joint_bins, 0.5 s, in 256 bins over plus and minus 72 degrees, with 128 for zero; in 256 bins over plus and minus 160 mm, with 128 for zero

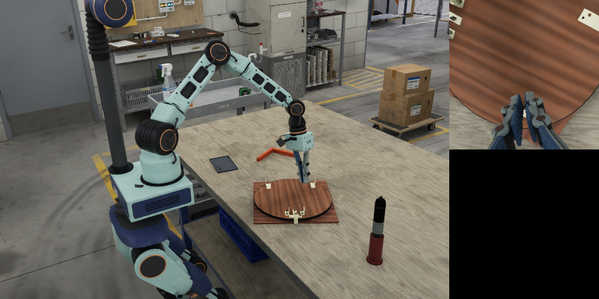R joints -25 51 -39 95 28 43 145, 569 -74 829, 3 -19 -98, -22 96 -19, 6. Torso joints 331. Base. Camera -314 -1274 1635, 38 83 -41, 90 -44 -6

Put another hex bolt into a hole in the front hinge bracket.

143 125 136 126 143 131 127 13 128 128 128 128
